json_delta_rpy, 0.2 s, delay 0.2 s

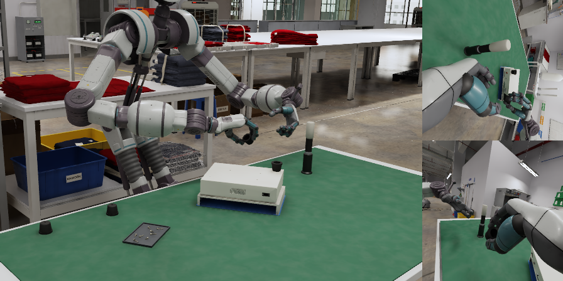R 674 -189 174, 23 65 -72, 74 36 57, 30, tips 21 32 153, 34 82 154, 9 83 154. L 707 29 207, -26 -97 0, -68 18 71, 56, tips 21 -20 153, 34 -96 154, 9 -96 154. Base. Camera 1620 -2029 715, -50 83 -26, 85 52 3

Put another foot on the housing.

{"right": {"position": {"x": -3.6, "y": -32.6, "z": -6.4}, "rotation": {"roll": -7.6, "pitch": 2.8, "yaw": -1.0}, "grip": 0.12}}
